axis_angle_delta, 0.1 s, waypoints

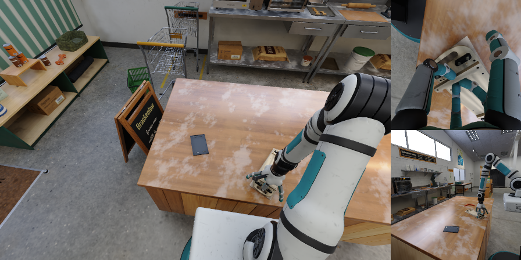R 400 -116 36, 0 0 -100, 85 -52 0, 11, tips 0 -13 132, 89 -29 145, 8 11 132, -8 11 132, -92 -30 144. Base. Camera 17 197 900, 61 9 -78, 15 -99 0

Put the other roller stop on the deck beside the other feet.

position: 0.1 0.1 -1.7; rotation: -0.49 -0.69 0.54 0.6; gripper: 0.0; thumb: 0.0 0.2 -0.2; index: 0.0 0.0 0.0; middle: 0.0 -0.4 -0.3; ring: 0.0 -0.4 -0.2; little: 0.0 0.0 0.0
base: 0.0 0.1 0.0
